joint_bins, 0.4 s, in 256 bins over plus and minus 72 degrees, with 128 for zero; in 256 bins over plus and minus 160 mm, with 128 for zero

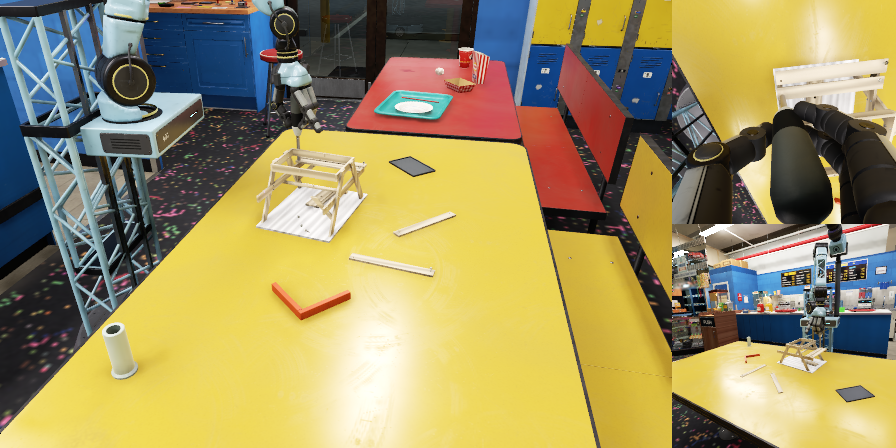R joints -40 13 -23 134 5 32 37, 490 137 235, 5 -3 -100, 92 -40 6, 23, tips 0 -20 175, 30 19 177, 0 26 178, -30 107 171. Torso joints 509. Base. Camera 826 -1326 729, -12 86 -49, 99 14 -1

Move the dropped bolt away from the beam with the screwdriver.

128 128 128 128 128 128 128 13 128 128 128 128 128 128 128 128 128 128 128 128 128 128 128 128
